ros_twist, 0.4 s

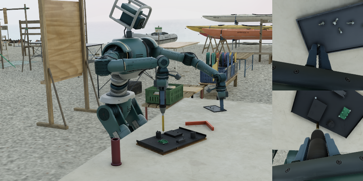R 400 -353 957, 0 0 -100, 26 -97 0, 36. L 567 287 776, 7 3 -100, -30 95 0, 7. Base. Camera 1062 -1982 1379, -44 88 -20, 90 44 -3

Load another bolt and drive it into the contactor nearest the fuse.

right_twist: {linear: {x: 0.000, y: 0.000, z: 0.000}, angular: {x: 0.00, y: 0.00, z: 0.00}}
right_gripper: {position: 0.000}
left_twist: {linear: {x: 0.001, y: -0.001, z: -0.003}, angular: {x: 0.00, y: 0.00, z: 0.00}}
left_gripper: {position: 0.000}
cmd_vel: {linear: {x: 0.000, y: 0.000}, angular: {z: 0.000}}
